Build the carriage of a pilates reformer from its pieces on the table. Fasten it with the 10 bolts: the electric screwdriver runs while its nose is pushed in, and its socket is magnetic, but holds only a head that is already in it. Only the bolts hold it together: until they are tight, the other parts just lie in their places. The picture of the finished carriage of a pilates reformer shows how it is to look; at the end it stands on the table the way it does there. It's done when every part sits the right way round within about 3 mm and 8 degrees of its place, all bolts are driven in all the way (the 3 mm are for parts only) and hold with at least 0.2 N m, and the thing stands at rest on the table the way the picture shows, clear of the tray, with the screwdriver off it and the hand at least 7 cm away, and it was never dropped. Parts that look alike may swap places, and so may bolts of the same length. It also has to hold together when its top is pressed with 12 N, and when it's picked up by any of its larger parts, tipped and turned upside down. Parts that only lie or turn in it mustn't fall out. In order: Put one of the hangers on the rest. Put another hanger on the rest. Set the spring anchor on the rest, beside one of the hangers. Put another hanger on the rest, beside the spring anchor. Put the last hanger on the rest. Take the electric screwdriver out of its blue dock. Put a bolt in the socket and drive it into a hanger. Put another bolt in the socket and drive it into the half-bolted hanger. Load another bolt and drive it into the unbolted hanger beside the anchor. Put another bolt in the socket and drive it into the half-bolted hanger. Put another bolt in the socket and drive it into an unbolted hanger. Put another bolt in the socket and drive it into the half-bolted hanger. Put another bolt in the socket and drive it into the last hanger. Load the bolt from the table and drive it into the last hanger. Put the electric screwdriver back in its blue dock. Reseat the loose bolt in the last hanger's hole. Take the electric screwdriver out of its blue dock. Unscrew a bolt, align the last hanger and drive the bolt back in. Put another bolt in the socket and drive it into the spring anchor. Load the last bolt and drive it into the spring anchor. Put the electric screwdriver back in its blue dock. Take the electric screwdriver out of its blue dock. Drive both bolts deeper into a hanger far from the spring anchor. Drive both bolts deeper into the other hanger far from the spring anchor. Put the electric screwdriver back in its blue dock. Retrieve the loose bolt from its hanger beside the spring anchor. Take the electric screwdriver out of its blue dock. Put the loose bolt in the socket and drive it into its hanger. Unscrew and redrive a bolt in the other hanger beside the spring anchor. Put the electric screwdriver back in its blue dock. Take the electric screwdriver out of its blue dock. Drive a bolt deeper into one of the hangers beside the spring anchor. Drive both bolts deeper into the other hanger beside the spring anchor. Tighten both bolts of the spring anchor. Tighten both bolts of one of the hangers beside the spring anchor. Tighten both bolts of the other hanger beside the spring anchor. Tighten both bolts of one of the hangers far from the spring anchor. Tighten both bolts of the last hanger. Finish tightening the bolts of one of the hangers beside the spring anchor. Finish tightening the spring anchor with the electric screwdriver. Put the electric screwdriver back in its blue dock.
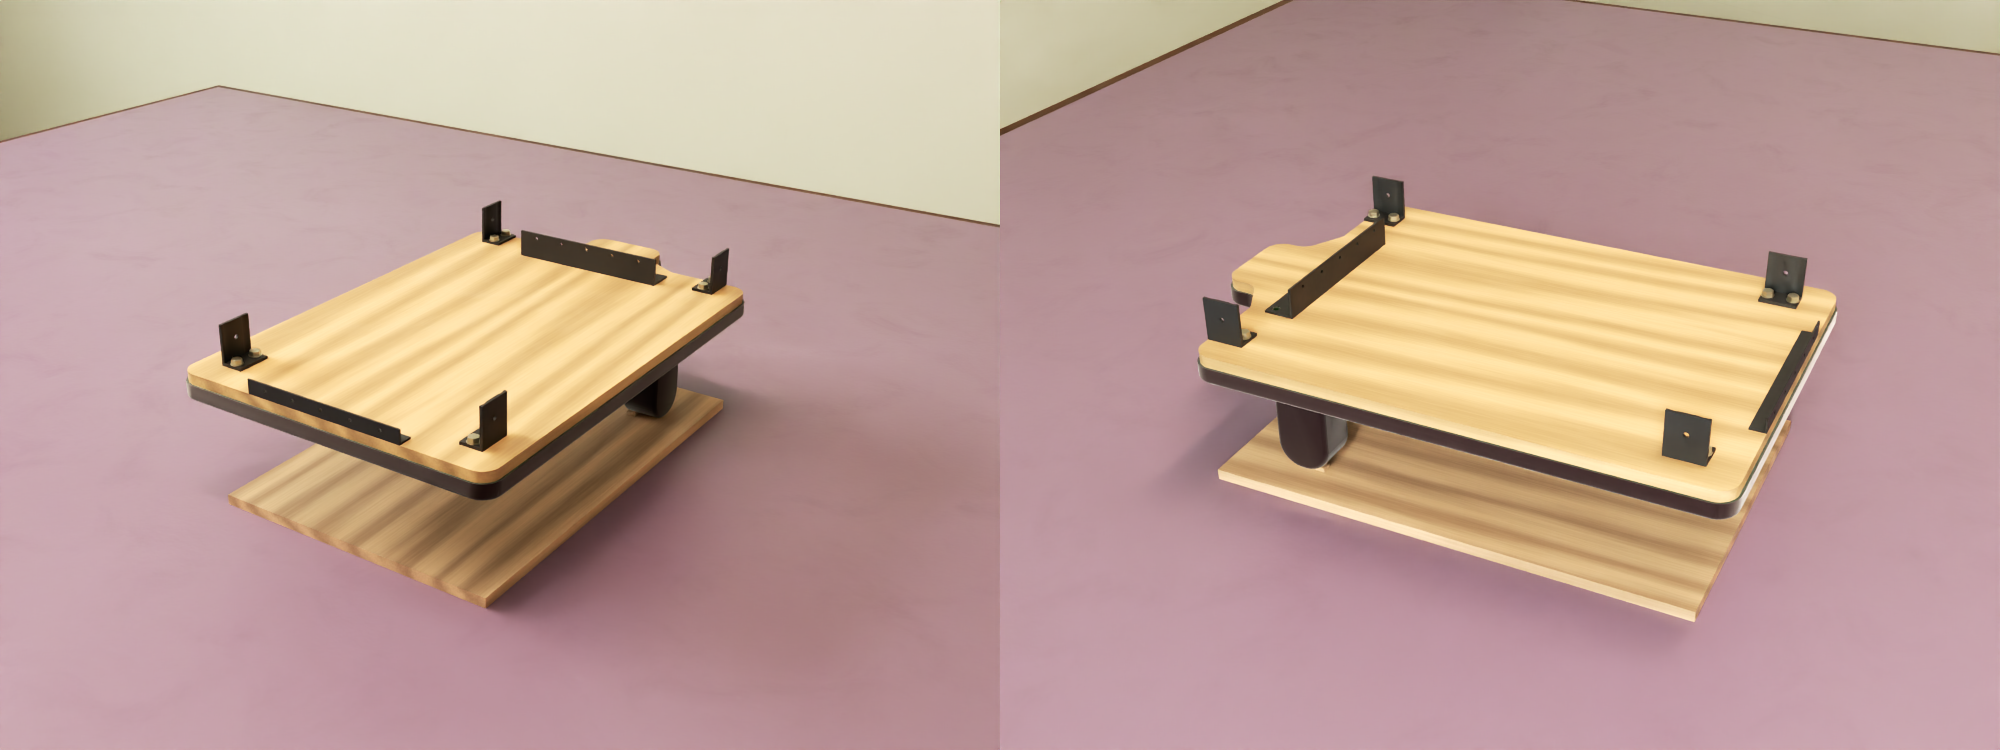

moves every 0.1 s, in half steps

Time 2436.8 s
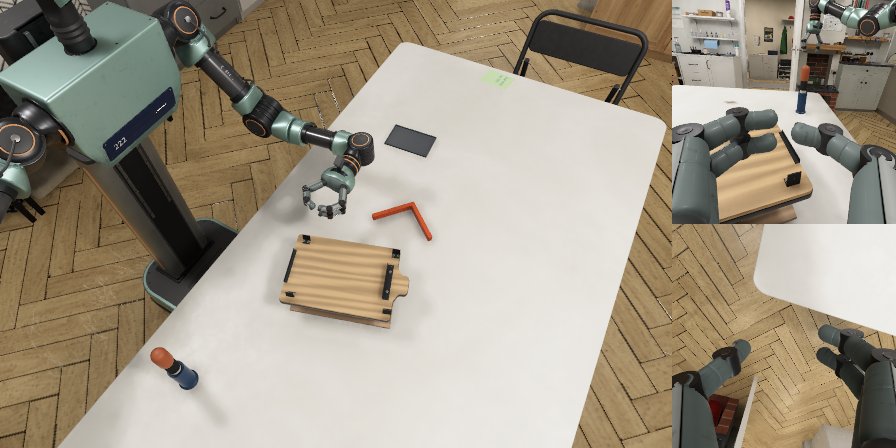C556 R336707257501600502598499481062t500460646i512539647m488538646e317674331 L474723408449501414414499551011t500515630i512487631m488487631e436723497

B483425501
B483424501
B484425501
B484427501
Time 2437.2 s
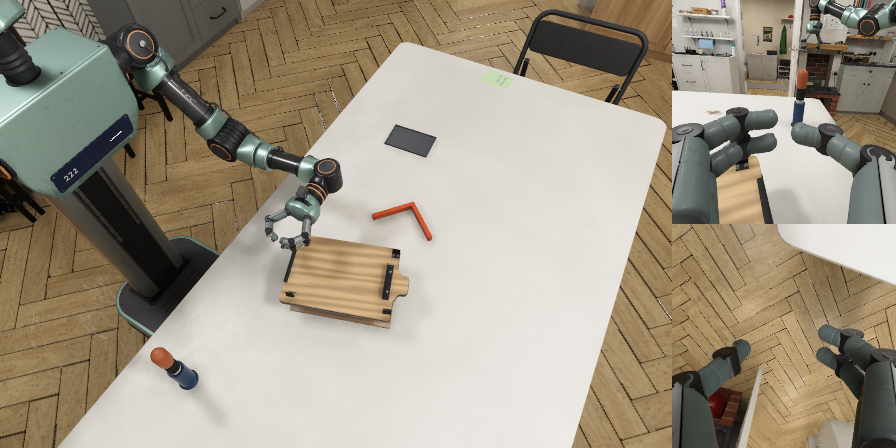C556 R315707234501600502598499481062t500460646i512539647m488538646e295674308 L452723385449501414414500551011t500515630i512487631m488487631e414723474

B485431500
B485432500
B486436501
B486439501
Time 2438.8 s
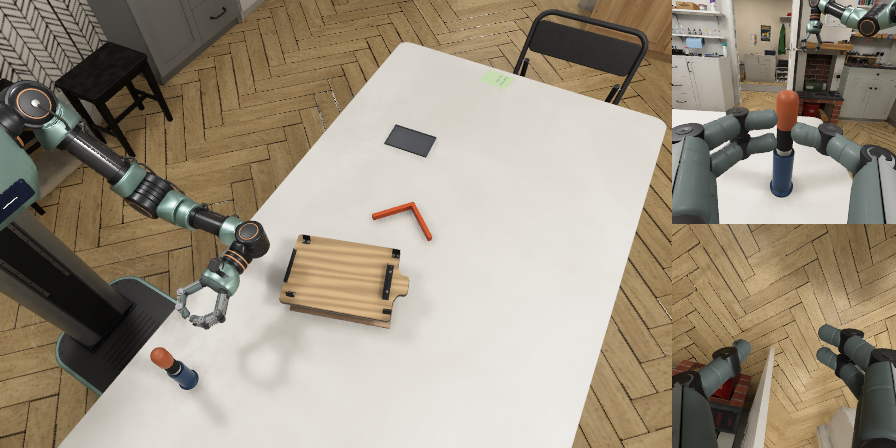C556 R274707189501600502598499481062t500460646i512539647m488538646e251674260 L411723340450501414414499550011t500515630i512487631m488487631e369723427

hold
hold
hold
hold
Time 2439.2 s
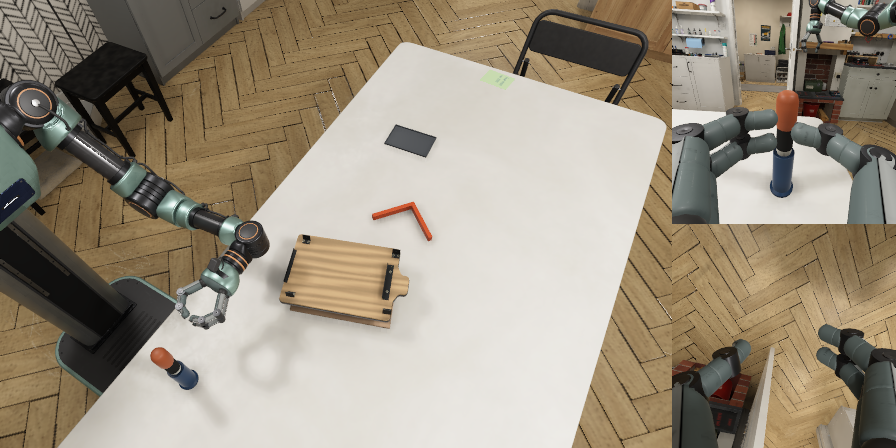C556 R273707189501600502598499481062t500460646i512539647m488538646e251674260 L410723340450501414414499550011t500515630i512487631m488487631e369723427

hold
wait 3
Li500499500m500499500
Lt500508508i500492507m500492507
Lt500527517i500472517m500472517
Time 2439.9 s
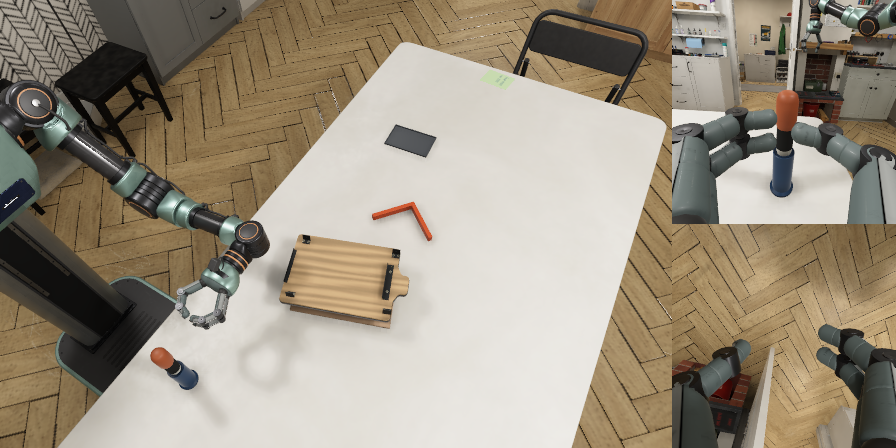C556 R273707189501600502598499481062t500460646i512539647m488538646e251674260 L410723340450501414414499550014t500516631i512485632m488485632e369723427

Lt500545517i500455517m500455517
Lt500549508i500450508m500450508
hold
Lt500519497i500481497m500481497
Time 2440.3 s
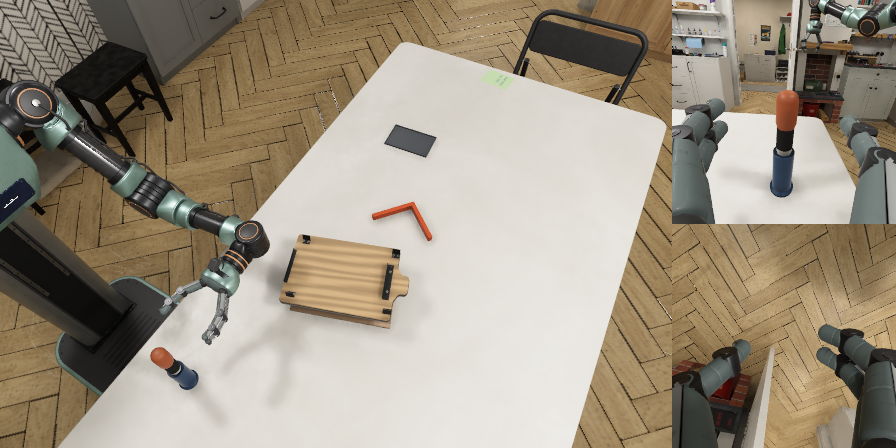C556 R273707189501600502598499481062t500460646i512539647m488538646e251674260 L411723340450501414414499550117t500567648i512433648m488433649e369723427

Lm500493498
hold
hold
Lt500495500i500505500m500505500
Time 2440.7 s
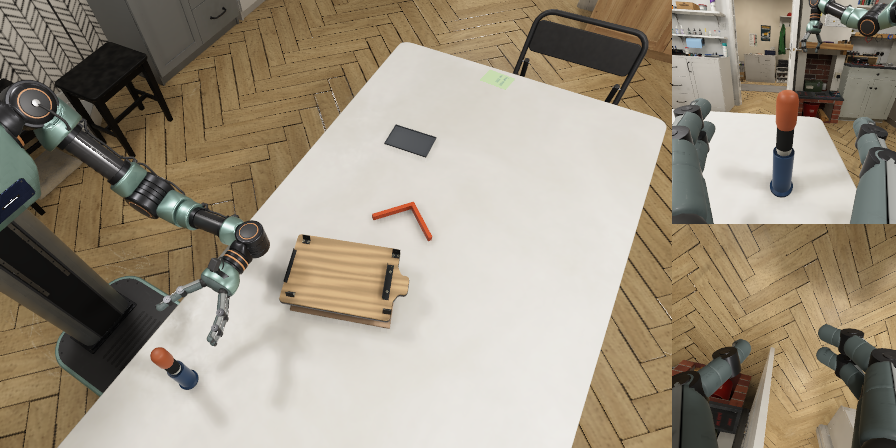C556 R273707189501600502598499481062t500460646i512539647m488538646e251674260 L411723340450501414414499550126t500575646i512426647m488426647e369723427

L496504501t500488500i500512500m500512500
L493512500t500489500i500512500m500511500
L490520500500502500500t500490499i500511499m500510499
L490522500t500493499i500511499m500510499
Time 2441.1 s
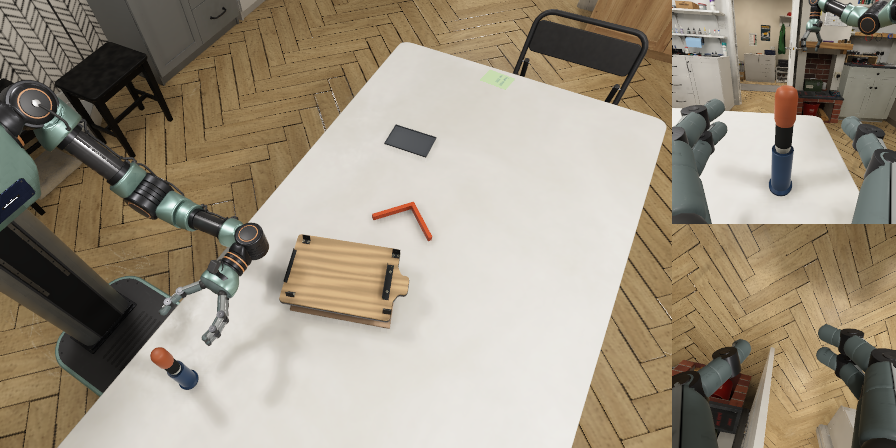C556 R273707189501600502598499481062t500460646i512539647m488538646e251674260 L409726340449501414414499551106t500562646i512440647m488439647e368724426

L492518499t500494500i500511500m500511500
L493514500t500495500i500512500m500512500
Lt500494500i500513500m500513500
L497500502t500492500i500511500m500512500
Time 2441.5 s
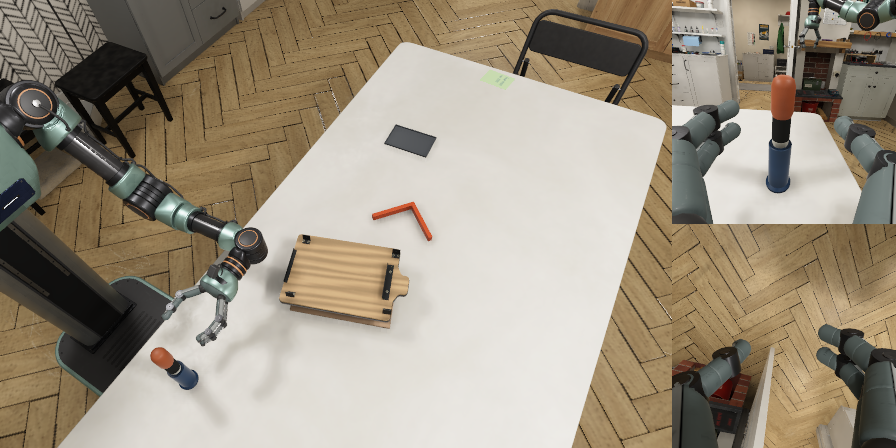C556 R273707189501600502598499481062t500460646i512539647m488538646e251674260 L408729339449501414414499551085t500555646i512454646m488453647e367724426

Lt500491500i500505500m500505500
Lt500491500i500504500m500504500
Lt500491500i500502500
Lt500499500i500504500m500504500
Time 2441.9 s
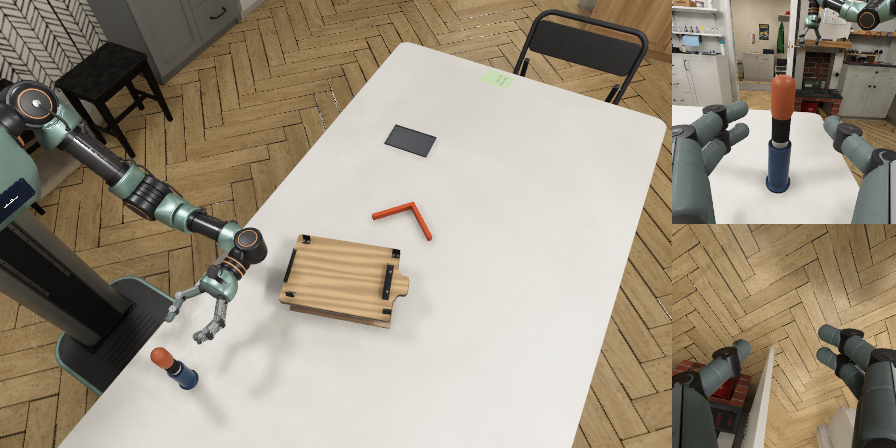C556 R273707189501600502598499481062t500460646i512539647m488538646e251674260 L408729339449501414414499551068t500545646i512460646m488460647e367724426

Lt500488499i500512499m500513499
Lt500476495i500520496m500521496
Lt500476495i500517497m500517497
Lt500506501i500491501m500490501
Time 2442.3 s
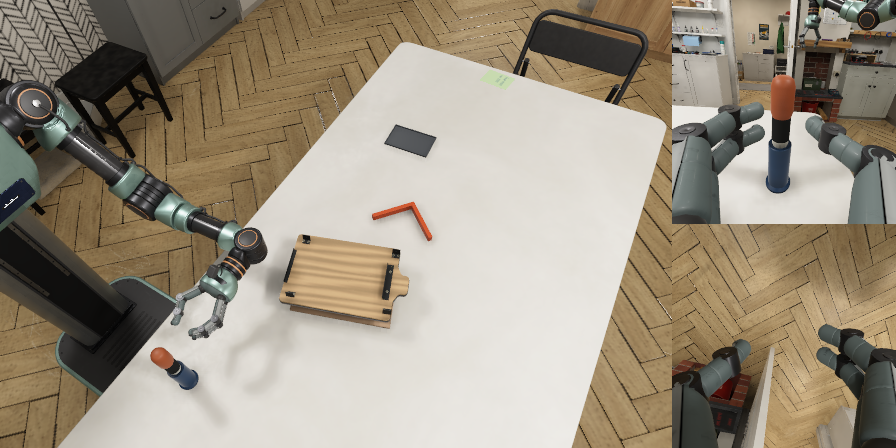C556 R273707189501600502598499481062t500460646i512539647m488538646e251674260 L408729339449501414414499551030t500524642i512477644m488477644e367724426

Li500484503
hold
hold
L500498503m500498500
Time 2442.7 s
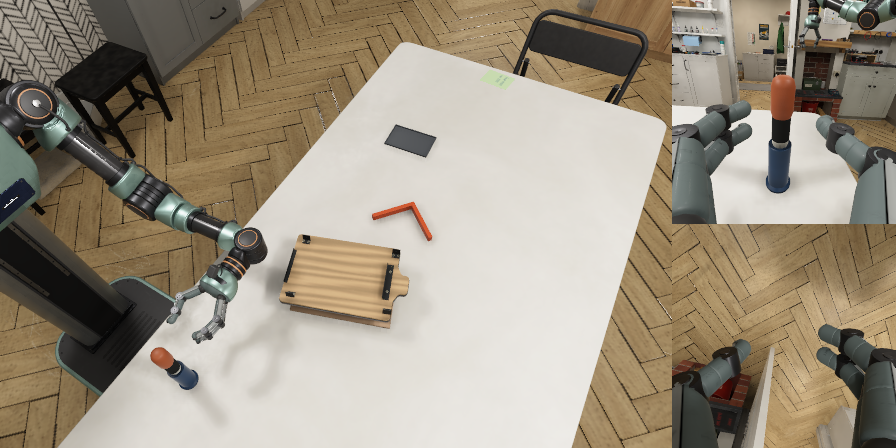C556 R273707189501600502598499481062t500460646i512539647m488538646e251674260 L408729339449501414414499551061t500539646i512461647m488461646e367724426

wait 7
L497498500
L494498495
L487498485
L482498476
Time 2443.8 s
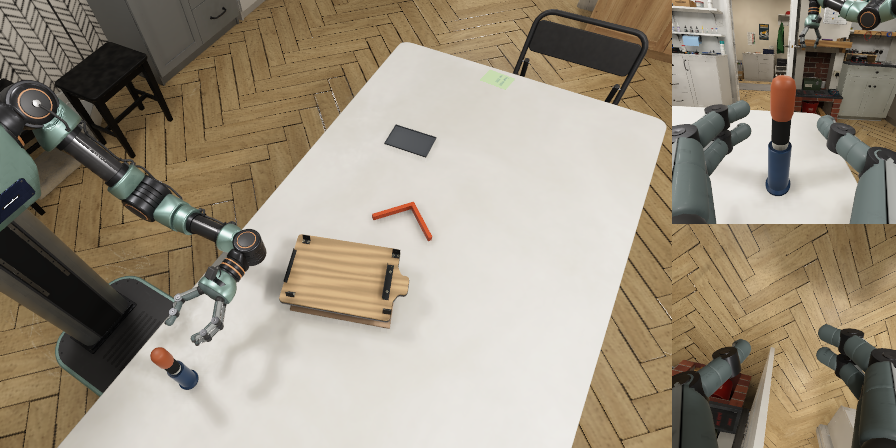C556 R274707189501600502598499481062t500460646i512539647m488538646e251674260 L407729338449501414414499551061t500540646i512461647m488461646e366725425

L478498464499502498500
L475498456
L474498455
L476498461
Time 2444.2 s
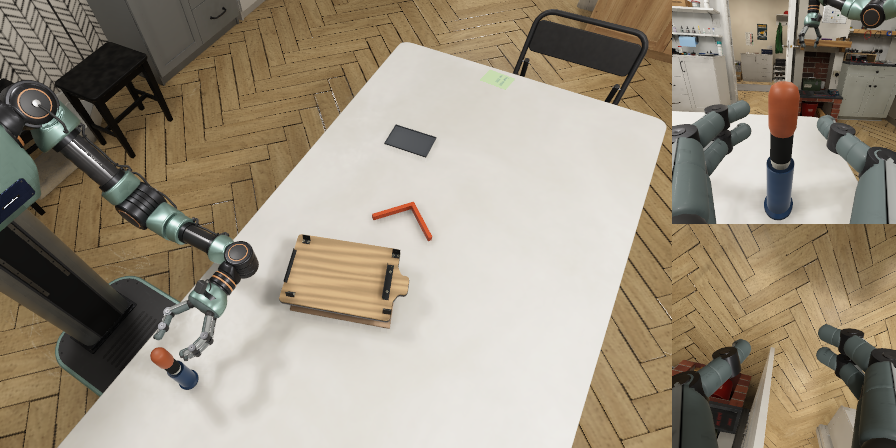C556 R273707189501600502598499481062t500460646i512539647m488538646e251674260 L402729329448501415415500552061t500540646i512461647m488461646e364725419

L480498470
L486498481
L491498492
L496498498
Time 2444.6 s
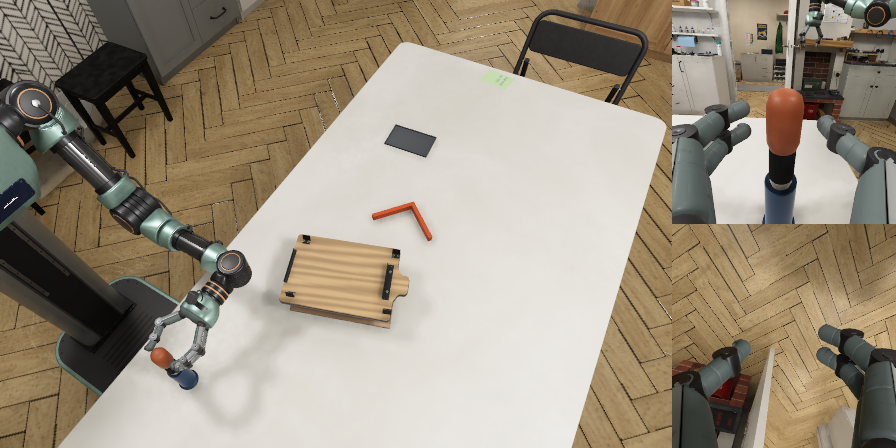C556 R273707189501600502598499481062t500460646i512539647m488538646e251674260 L399729324448501414414500552061t500540646i512461647m488461646e362725416

hold
hold
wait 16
L496500501498500501500
Lt500495500i500505500m500505500
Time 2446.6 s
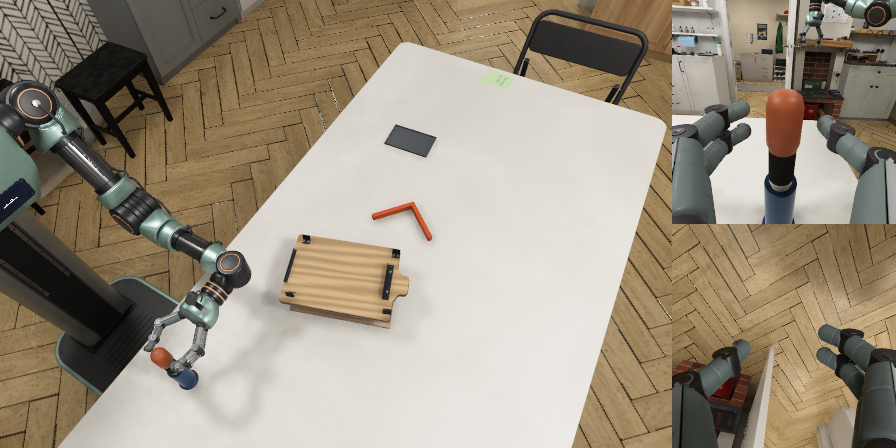C556 R274707189501600502598499481062t500460646i512539647m488538646e251674260 L399729324448501414414500552061t500540646i512461647m488461646e362725415

L496500501
Lt500495500i500505500m500505500
Lt500495500i500505500m500505500
Lt500495500i500505500m500505500
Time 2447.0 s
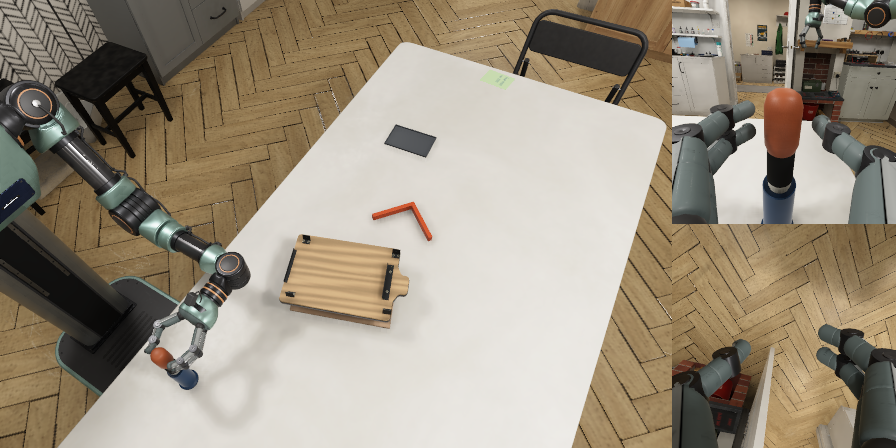C556 R273707189501600502598499481062t500460646i512539647m488538646e251674260 L399730323448500414414500552051t500534646i512466647m488466647e361725415

Lt500495500i500505500m500505500
Lt500495500i500506500m500505500
Lt500494500i500506500m500505500
Lt500494500i500506500m500505500
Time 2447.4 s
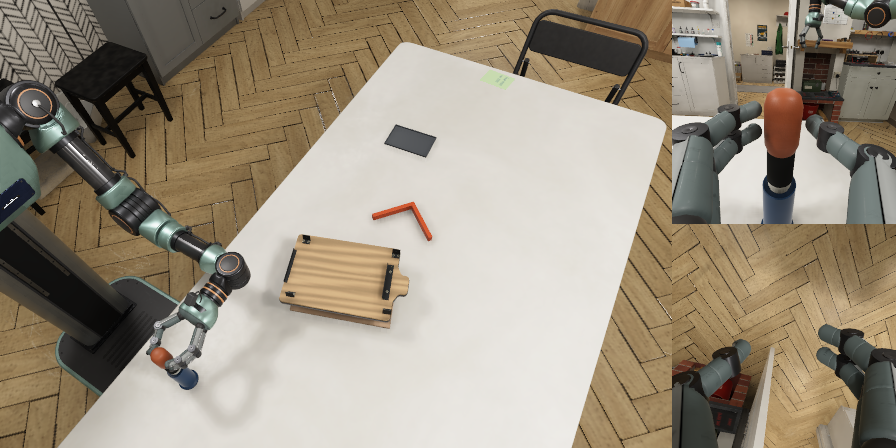C556 R273707189501600502598499481062t500460646i512539647m488538646e251674260 L399730323448500414414500552038t500528646i512473647m488472647e361725415

Lt500494500i500506500m500505500
Lt500494500i500506500m500505500
Lt500499500i500501500m500505500
Lt500490496i500508497m500506498
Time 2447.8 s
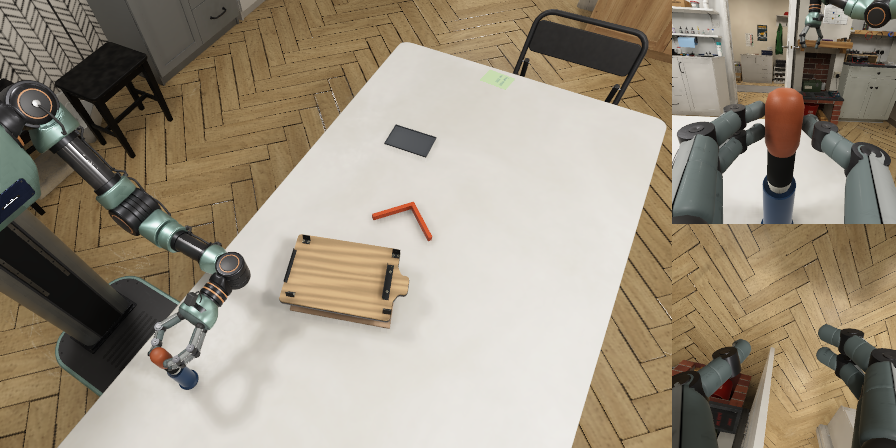C556 R273707189501600502598499481062t500460646i512539647m488538646e251674260 L399730323448500414414500552031t500524646i512476647m488476647e361725415

Lt500477490i500518493m500516494
Lt500466483i500526489m500525490
Lt500466483i500527489m500526490
Lt500467483i500527489m500526490
hold
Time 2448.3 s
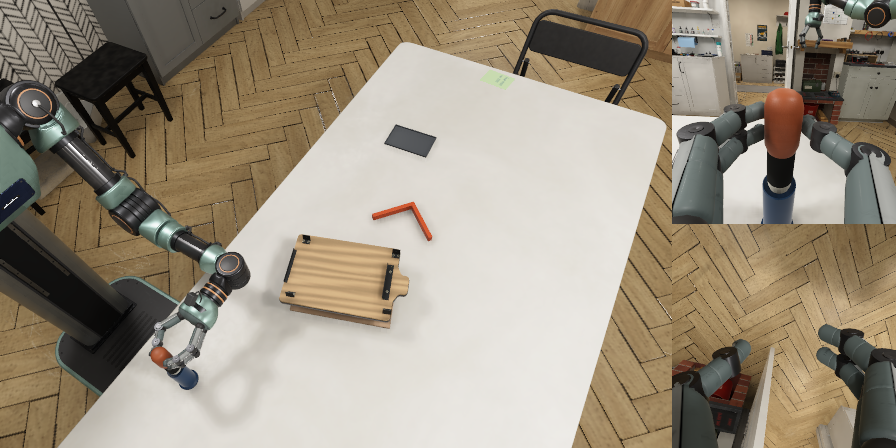C556 R273707189501600502598499481062t500460646i512539647m488538646e251674260 L399730323448500414414500552028t500522645i512477646m488477646e361725415

L500498503499498498500
hold
hold
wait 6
L500494503
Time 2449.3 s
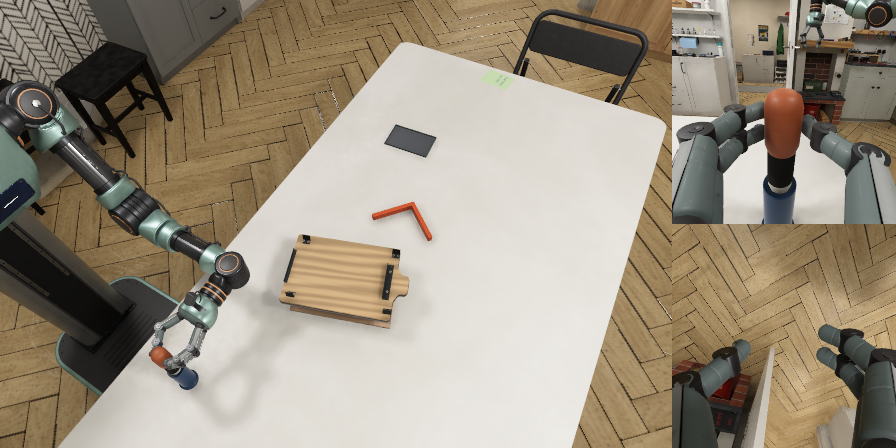C556 R273707189501600502598499481062t500460646i512539647m488538646e251674260 L399730323449500414414501551028t500522645i512477646m488477646e361725415

L500484503
L500472503
L498458501
L497442502
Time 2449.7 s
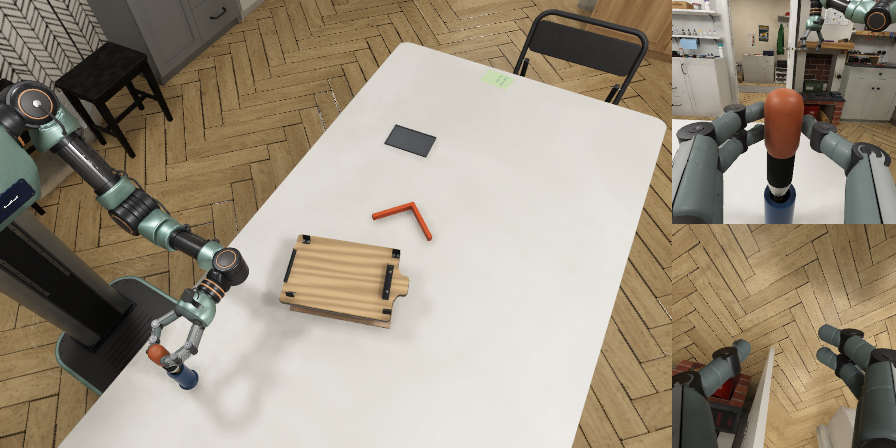C556 R274707189501600502598499481062t500460646i512539647m488538646e251674260 L399724323449501414414501551028t500522645i512477646m488477646e361725415

L497430502
L498426504m500526489
L500430503
L500434503
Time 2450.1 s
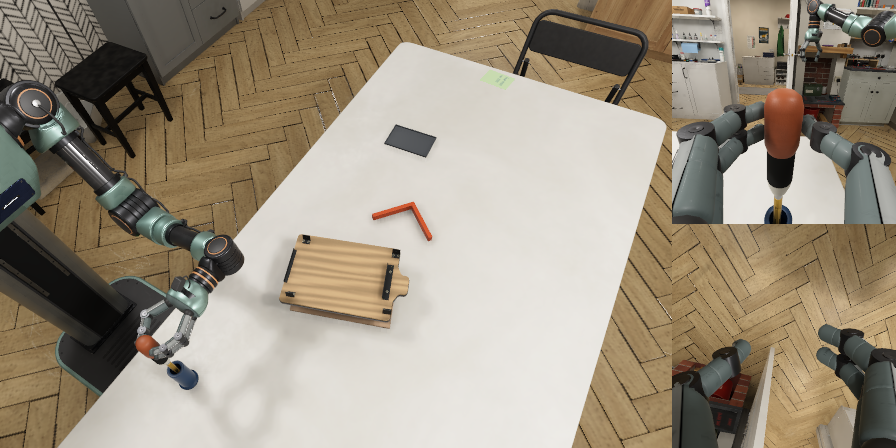C556 R273707189501600502598499481062t500460646i512539647m488538646e251674260 L399710323449501414414501551028t500522645i512477646m488477646e361725415

L500440503
L498454501
L498466501
L498478504
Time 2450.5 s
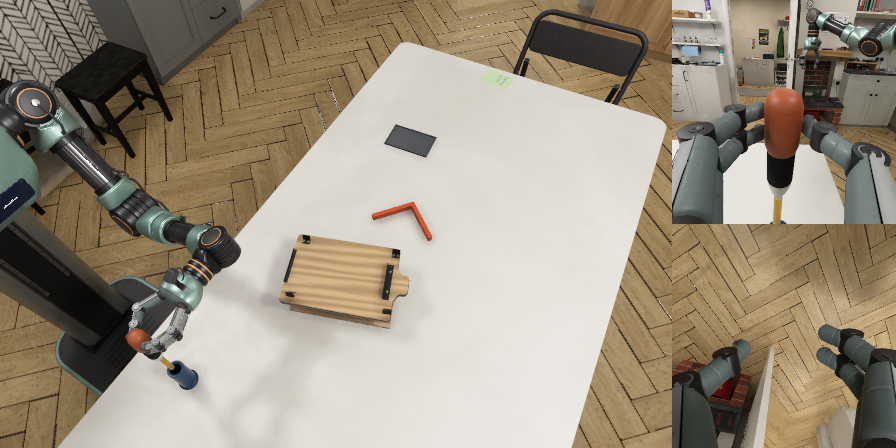C556 R274707189501600502598499481062t500460646i512539647m488538646e251674260 L398702323449501414414501551027t500522645i512477646m488477646e363723413

L498486504
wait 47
Lt500468484
hold
hold
hold
hold
hold
hold
hold
hold
hold
Lm500527489
hold
hold
hold
hold
hold
hold
hold
hold
hold
hold
hold
hold
hold
L502496503
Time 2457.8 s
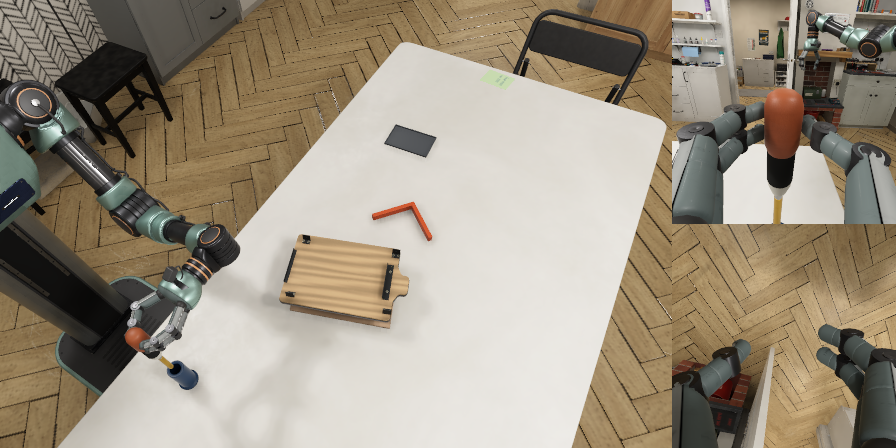C556 R274707189501600502598499481062t500460646i512539647m488538646e251674260 L398701323449500414414501551028t500522645i512478646m488477646e363723413

L510494500500496500500
L522490496500492500500
L538484491501486502500
L556478491500480503500
